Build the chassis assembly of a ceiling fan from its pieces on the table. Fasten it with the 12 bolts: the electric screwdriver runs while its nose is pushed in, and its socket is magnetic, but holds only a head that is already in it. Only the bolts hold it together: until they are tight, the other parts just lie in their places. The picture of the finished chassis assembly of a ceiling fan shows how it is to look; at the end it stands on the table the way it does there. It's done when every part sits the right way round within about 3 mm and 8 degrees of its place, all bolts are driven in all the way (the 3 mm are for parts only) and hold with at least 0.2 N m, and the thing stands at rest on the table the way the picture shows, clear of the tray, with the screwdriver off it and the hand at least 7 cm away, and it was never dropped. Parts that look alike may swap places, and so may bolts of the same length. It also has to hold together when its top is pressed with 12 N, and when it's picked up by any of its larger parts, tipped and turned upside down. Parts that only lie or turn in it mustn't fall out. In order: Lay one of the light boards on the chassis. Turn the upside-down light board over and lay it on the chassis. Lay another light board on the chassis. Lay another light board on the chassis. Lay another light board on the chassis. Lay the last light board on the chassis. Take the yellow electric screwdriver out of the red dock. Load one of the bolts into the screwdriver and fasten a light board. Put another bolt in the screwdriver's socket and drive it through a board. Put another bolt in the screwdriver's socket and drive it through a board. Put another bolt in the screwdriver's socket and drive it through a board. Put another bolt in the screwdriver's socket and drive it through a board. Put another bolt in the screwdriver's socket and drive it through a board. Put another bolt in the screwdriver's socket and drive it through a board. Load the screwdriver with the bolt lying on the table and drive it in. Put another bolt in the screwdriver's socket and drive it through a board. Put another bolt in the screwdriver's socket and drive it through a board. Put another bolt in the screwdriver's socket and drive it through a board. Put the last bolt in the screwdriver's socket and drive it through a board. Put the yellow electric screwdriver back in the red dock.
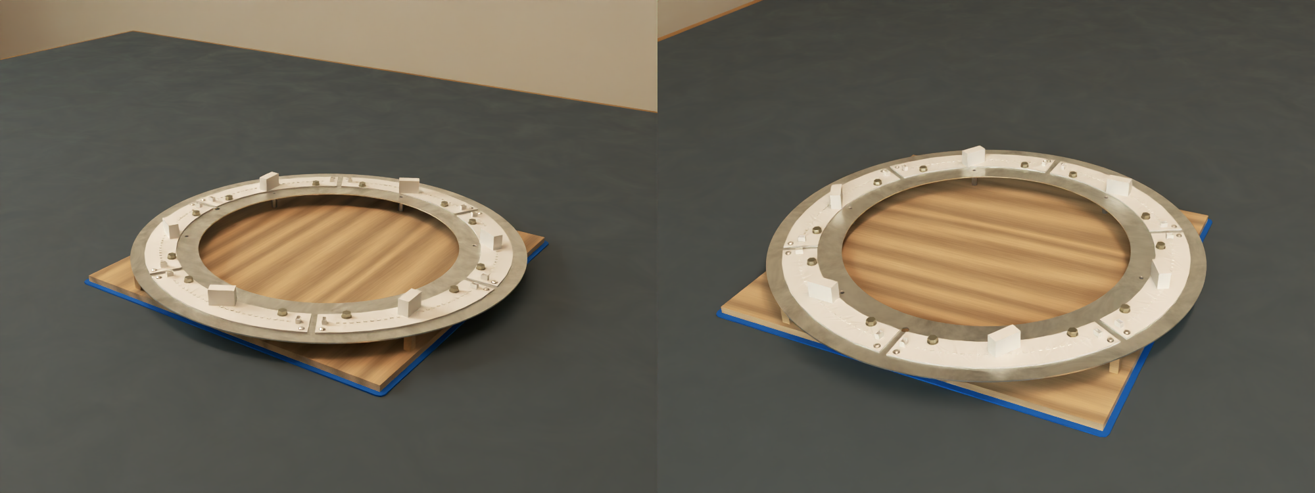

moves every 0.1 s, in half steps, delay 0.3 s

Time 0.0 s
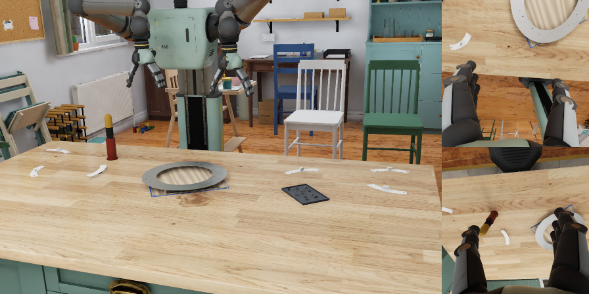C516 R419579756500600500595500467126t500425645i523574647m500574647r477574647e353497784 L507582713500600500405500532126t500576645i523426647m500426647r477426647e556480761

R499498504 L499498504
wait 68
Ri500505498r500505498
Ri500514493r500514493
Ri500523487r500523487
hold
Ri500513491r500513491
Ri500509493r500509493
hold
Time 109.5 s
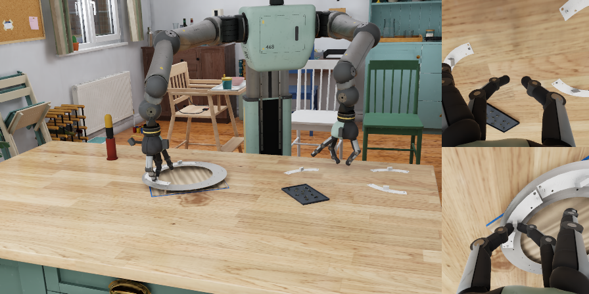C516 R438645653500600501530499595003t500489645i523587642m500509646r477589640e450537719 L603639667497600504585504448020t500520645i523398629m500482647r477398629e636536724

R503500505
hold
R499498504
hold
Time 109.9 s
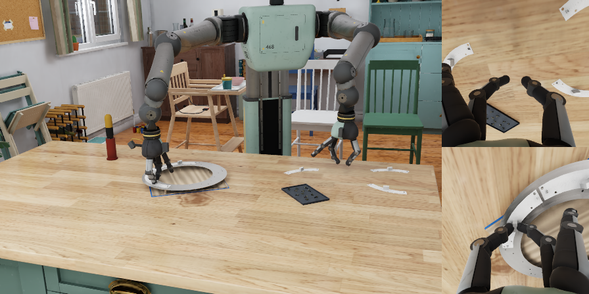C516 R438646653500600500530500595003t500489645i523587642m500509646r477589640e450537719 L603639667497600504585504448020t500520645i523398629m500482647r477398629e636536724

R500498500
R502498499
R506498501
R507498504
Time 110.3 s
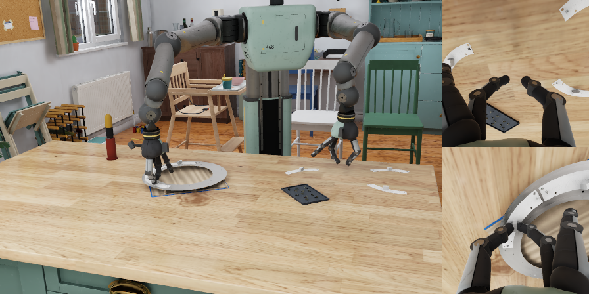C516 R438646653500600500530500595003t500489645i523587642m500509646r477589640e450538719 L603639667497600504585504448020t500520645i523398629m500482647r477398629e636536724

R504498507
R502498509
R499498506
R497498503
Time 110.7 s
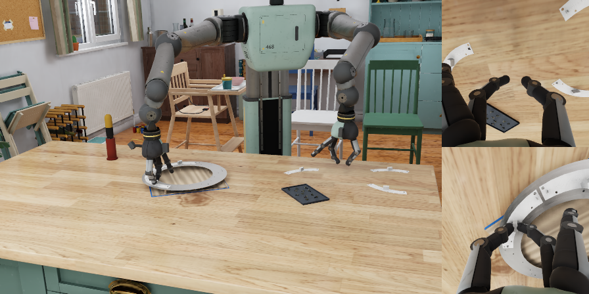C516 R438646653500600500530500595003t500489645i523587642m500509646r477589640e450538719 L603639667497600504585504448020t500520645i523398629m500482647r477398629e636536724

R501498502
R503498503500500500500
hold
hold
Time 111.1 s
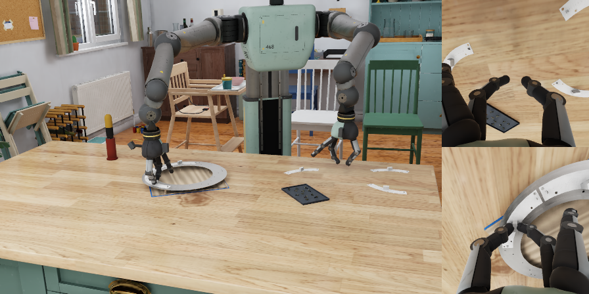C516 R438646653500600500530500595003t500489645i523587642m500509646r477589640e450538719 L604639667497600504585505448020t500520645i523398629m500482647r477398629e636536724

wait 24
Rt500506498m500492497
Rt500502499i500501500m500498499
Rt500499500m500501500
hold
Rt500499500
Rt500498500m500501500
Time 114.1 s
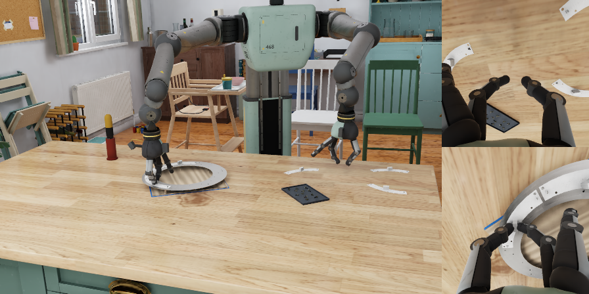C516 R438646653500600500530500595004t500488645i523587642m500510647r477589640e450538719 L603639667497600504585504448020t500520645i523398629m500482647r477398629e636536724

Rt500496500i500499501m500503500r500501499
Rt500492500i500506496m500508500r500506496
Rt500491500i500511492m500506500r500508494
Rt500491500i500507495r500509493
Rt500493500i500510492r500508494
